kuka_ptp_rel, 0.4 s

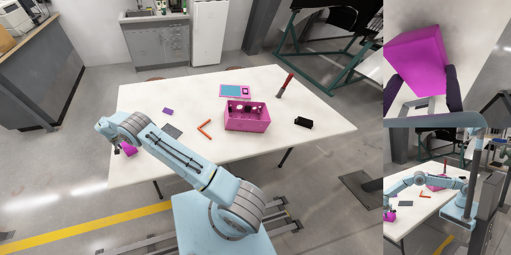R joints -43 72 1 55 -18 62 6, 557 464 823, 0 0 -100, -36 93 0, 72. Torso joints 583. Base. Camera 14 166 1564, 61 -16 -78, -25 -97 0

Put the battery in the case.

PTP_REL {A1 0.10, A2 0.01, A3 0.12, A4 0.39, A5 0.24, A6 -0.74, A7 0.17}
